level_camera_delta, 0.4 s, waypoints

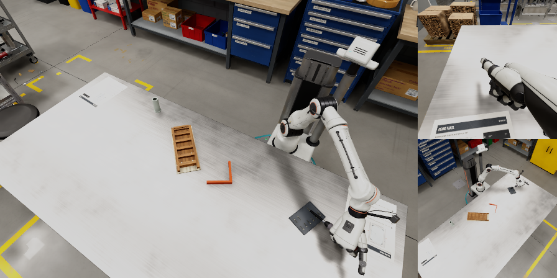R 619 1067 236, 45 85 -27, -77 22 -60, 0, tips 92 135 113, 31 54 89, 8 50 80, -17 52 71, -40 57 89. Base. Camera 1847, 0 78 63, 100 0 0

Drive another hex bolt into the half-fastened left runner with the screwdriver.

R498502503501500501500t499501500i500504496m500504498r500501498l500501499 B500500500
